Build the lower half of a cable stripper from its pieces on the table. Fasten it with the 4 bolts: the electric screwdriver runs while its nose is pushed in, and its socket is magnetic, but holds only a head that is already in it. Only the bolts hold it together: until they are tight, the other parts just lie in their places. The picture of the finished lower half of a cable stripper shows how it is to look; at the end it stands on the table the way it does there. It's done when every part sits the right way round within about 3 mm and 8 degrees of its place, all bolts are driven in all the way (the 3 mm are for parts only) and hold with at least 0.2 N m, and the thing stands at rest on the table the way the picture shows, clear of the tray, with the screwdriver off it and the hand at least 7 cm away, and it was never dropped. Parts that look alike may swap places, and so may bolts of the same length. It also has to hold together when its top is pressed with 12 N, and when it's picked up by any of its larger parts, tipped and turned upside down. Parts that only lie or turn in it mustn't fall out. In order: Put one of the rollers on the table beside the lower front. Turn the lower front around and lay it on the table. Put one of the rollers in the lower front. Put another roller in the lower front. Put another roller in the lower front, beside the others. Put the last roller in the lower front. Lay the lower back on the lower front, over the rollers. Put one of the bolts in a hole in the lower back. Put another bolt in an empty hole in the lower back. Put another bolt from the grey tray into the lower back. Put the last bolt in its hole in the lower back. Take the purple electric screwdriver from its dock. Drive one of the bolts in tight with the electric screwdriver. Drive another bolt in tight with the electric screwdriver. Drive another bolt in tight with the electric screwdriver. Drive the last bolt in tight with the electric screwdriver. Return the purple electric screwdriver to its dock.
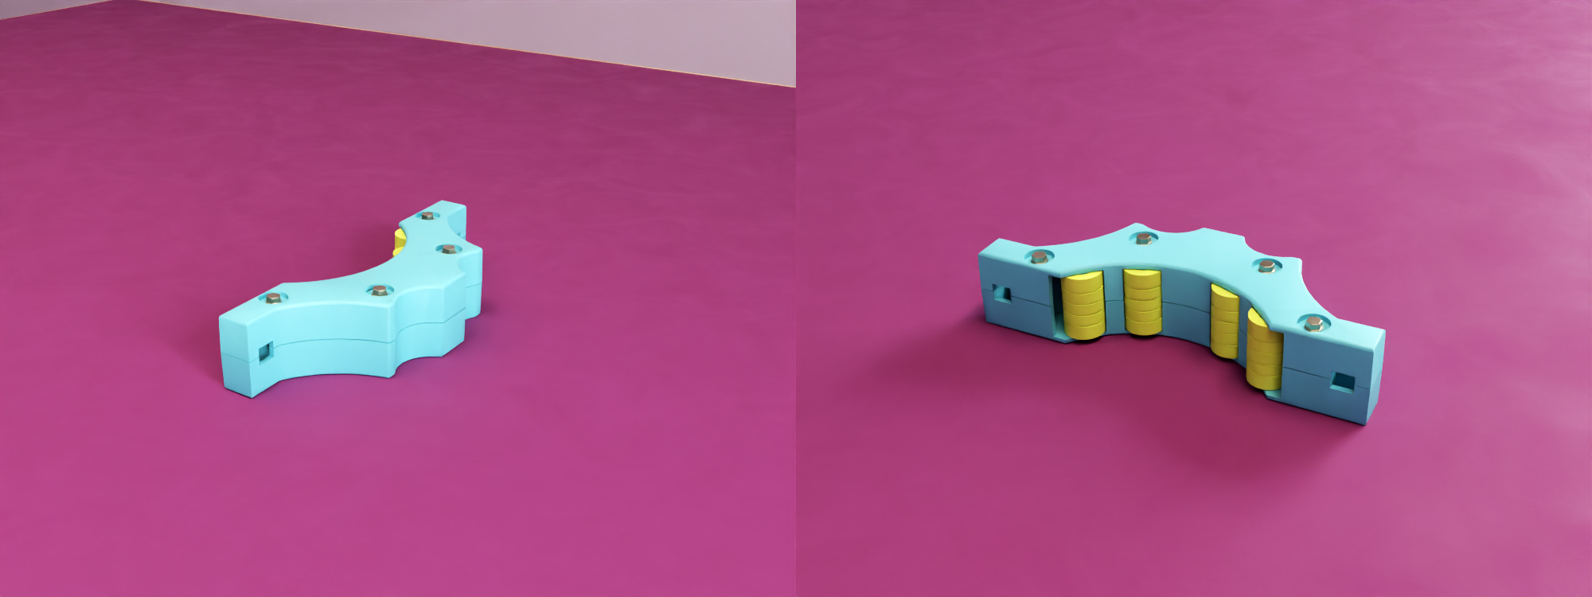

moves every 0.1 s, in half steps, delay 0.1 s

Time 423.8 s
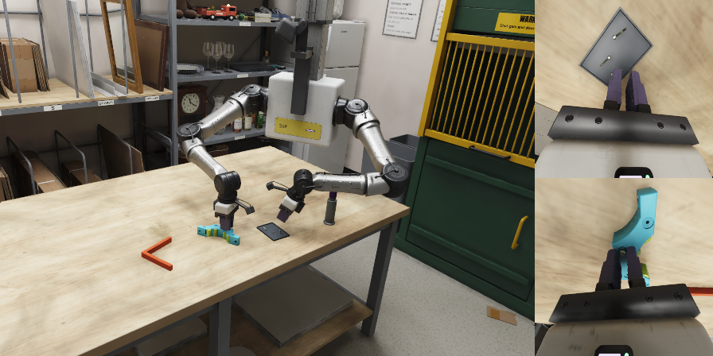C522 R478688599501600504467505406013e430628663 L526685614470594517538495592011e623636607

R474468515500504500500 L491496477476552465500
R456466529500508500500 L490494470469562460500
R436466542500512500500 L488498470464562463500
R421472552500514500500 L487506472465554471500
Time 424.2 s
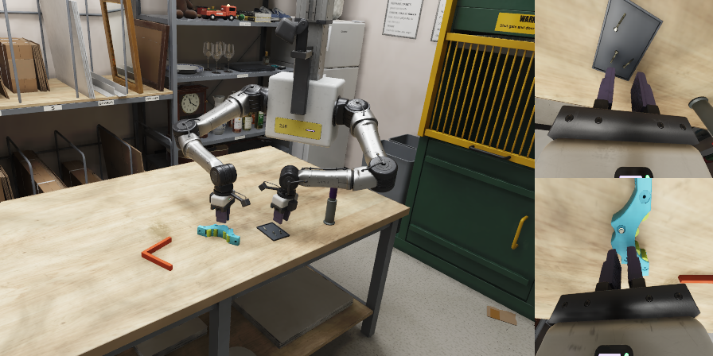C522 R473681602501600504464504407013e425625667 L526684609499600507568496573027e608628601

R418482554500514500500 L491518477471542478500
R427488547500514500500 L496526483477528487500
R443492535502512500500 L497526490487516494500
R461494523 L499522496496506498500
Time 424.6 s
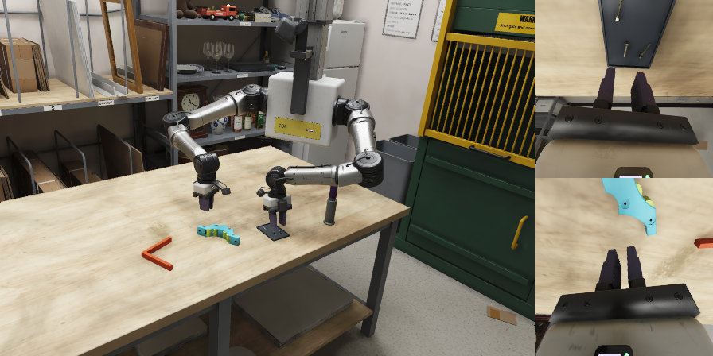C522 R456676613501600503454504411013e412621681 L524688603514598483588496548027e597624600

R476498511500504500500 L500514500
R489500505
hold
hold
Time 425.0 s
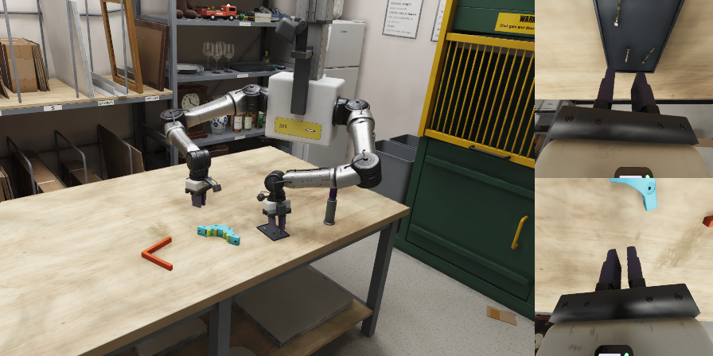C522 R450675616502600504451504413013e409620686 L524691603514597481589496546027e596625600

hold
hold
hold
hold
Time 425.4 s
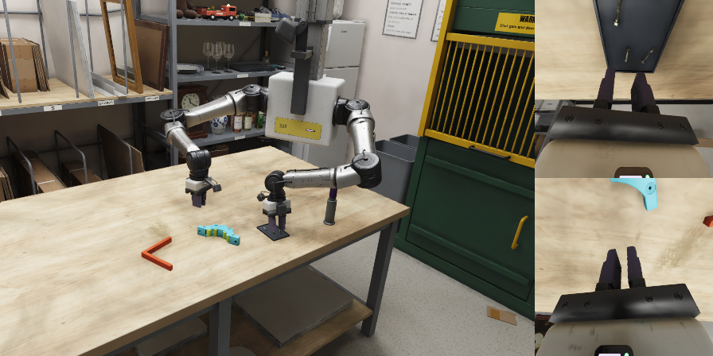C522 R450675616502600504451504413013e409620686 L524691603514597481589496546027e596625600

hold
hold
hold
hold
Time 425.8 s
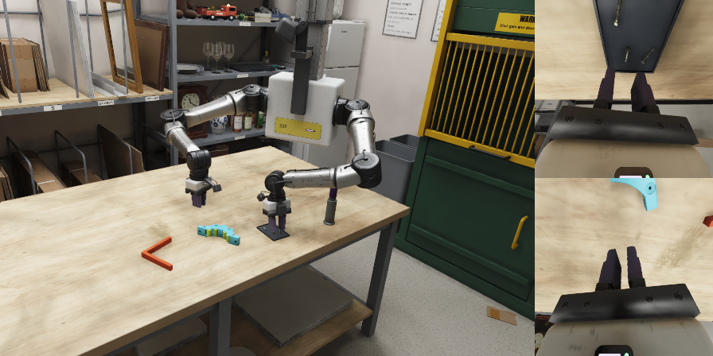C522 R450675616502600504451504413013e409620686 L524691603514597481589496546027e596625600

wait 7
L500502500500500500484
L500508500500496500500
L500514500500494500500
L500520500500494500500
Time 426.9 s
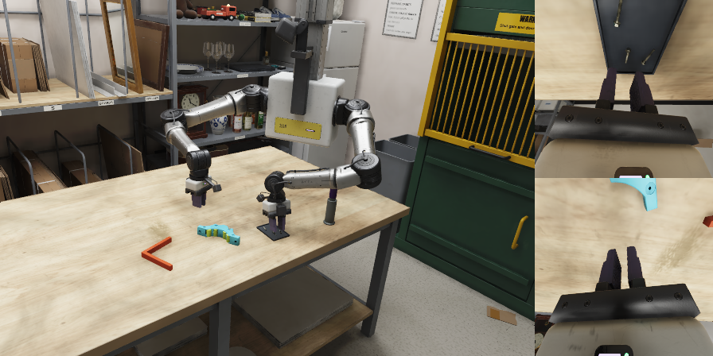C522 R450675616502600504451504413013e409620686 L524692603515597481588496548019e596626600

L500522502500494500500
L502518502
L502512500
L502508498
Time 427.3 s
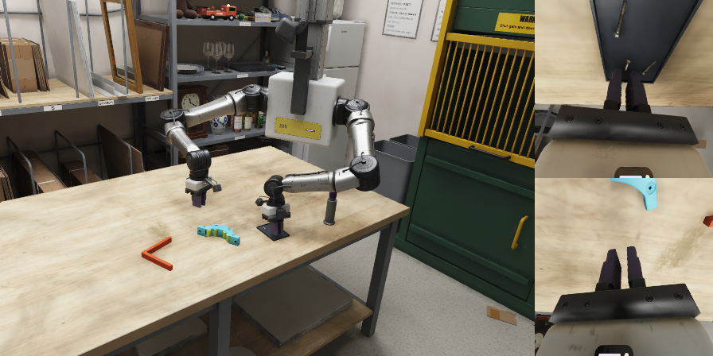C522 R450675616502600504451504413013e409620686 L524696603515597482586496551011e595629601

L500508498
L500506500
L500506500
hold
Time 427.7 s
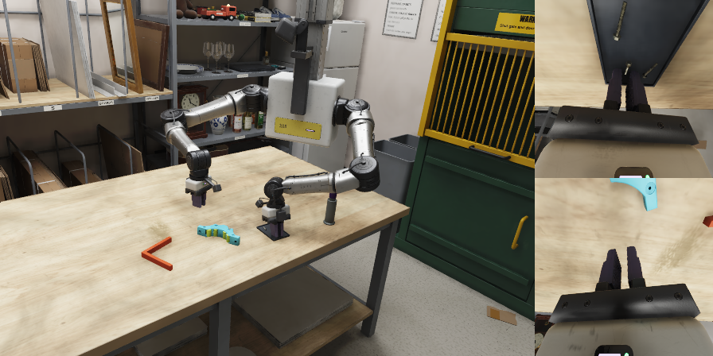C522 R450675616502600504451504413013e409620686 L524698603515597482586496550011e596629602

hold
L500502500
L500502500500500500489
hold
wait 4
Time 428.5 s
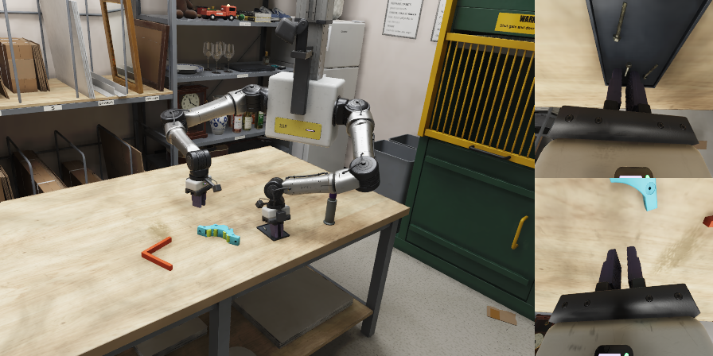C522 R450675616502600504451504413013e409620686 L524698603515597482586496550011e596630602

hold
hold
hold
hold
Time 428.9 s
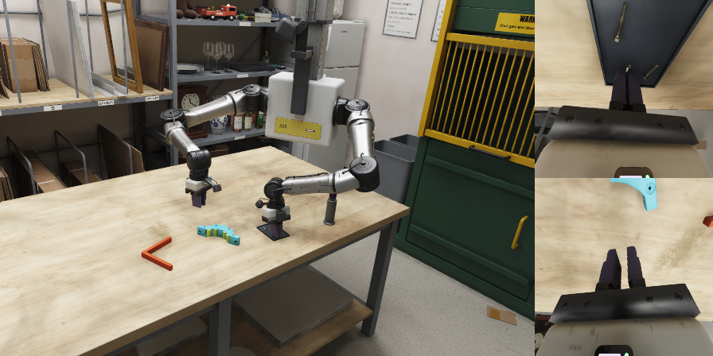C522 R450675616502600504451504413013e409620686 L524698603515597482586496550002e595630602

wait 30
R502500500500500500507
R512500498498498498500 L500496500
R529502498495496493500 L498488500
R551502496492496485500 L498478500500498500500
R573502497489494478500 L500472502504496502500e505482493
